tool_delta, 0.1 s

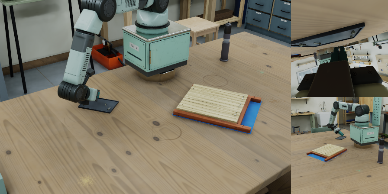R -214 736 1292, 26 52 81, -94 -5 34, 6. Camera 778, 0 50 87, 100 0 0

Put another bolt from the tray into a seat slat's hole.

R479462499499514510494
